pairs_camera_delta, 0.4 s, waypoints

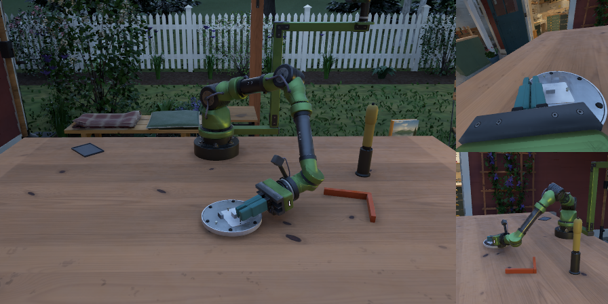R 36 149 924, -85 37 -38, -50 -34 79, 6. Camera 539, 0 -92 -38

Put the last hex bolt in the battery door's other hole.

position x=+0 y=+3 z=+1 grip=-1
